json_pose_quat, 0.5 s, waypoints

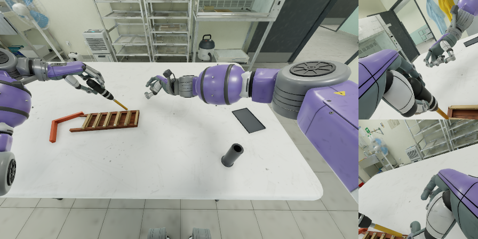R 630 154 905, -9 87 -49, 99 11 0, 28, tips 16 17 107, 16 77 107, 6 43 74, -10 40 66. L 586 322 954, 18 -41 -89, -53 72 -44, 22, tips 15 -25 124, 23 -62 125, 6 -61 125, -10 -43 56. Base. Head 0 50. Camera 183 0 1236, 64 0 -77, 0 -100 0
{"right": {"position": [0.630, 0.154, 0.905], "rotation": [0.376, -0.575, -0.642, -0.339], "gripper": 0.028, "thumb": [0.016, 0.017, 0.107], "index": [0.016, 0.077, 0.107], "middle": [0.006, 0.043, 0.074], "ring": [-0.010, 0.040, 0.066]}, "left": {"position": [0.586, 0.322, 0.954], "rotation": [0.025, -0.292, 0.928, -0.230], "gripper": 0.022, "thumb": [0.015, -0.025, 0.124], "index": [0.023, -0.062, 0.125], "middle": [0.006, -0.061, 0.125], "ring": [-0.010, -0.043, 0.056]}, "base": [0.000, 0.000, 0.000], "head": [0.000, 0.873]}

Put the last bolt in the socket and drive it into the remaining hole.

{"right": {"gripper": 0.029, "ring": [-0.010, 0.040, 0.065]}, "left": {"position": [0.585, 0.322, 0.950], "rotation": [0.025, -0.293, 0.928, -0.231], "gripper": 0.007, "thumb": [0.016, -0.046, 0.118], "index": [0.022, -0.053, 0.122], "middle": [0.005, -0.050, 0.120]}}
